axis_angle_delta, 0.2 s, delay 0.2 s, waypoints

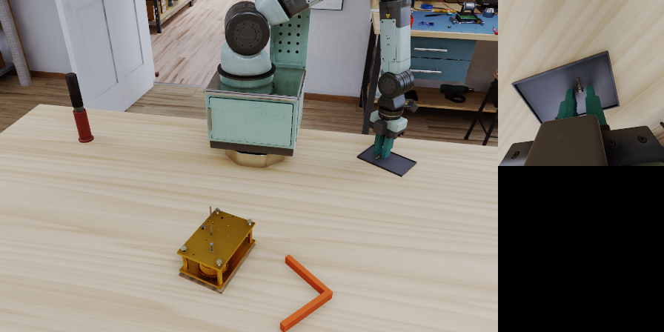R -32 381 22, 0 0 -100, -65 -76 0, 18. Camera 1126 196 719, -81 -16 -56, -19 98 0

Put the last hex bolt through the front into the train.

position: 0.0 0.0 -0.5
